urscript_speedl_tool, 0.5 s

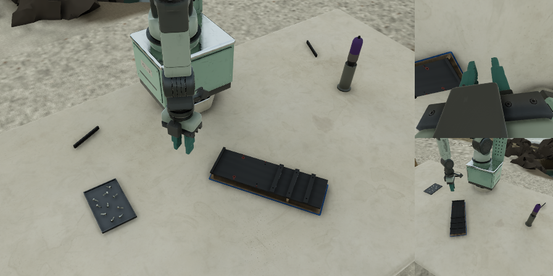R -73 808 752, 0 100 0, -88 0 48, 28. Camera 898, -1 72 69, 100 1 0

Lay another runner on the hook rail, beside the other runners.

speedl(in_tool([0.052, 0.218, 0.014, 0.00, -0.01, 0.07]), a=5)
rq_move(180)
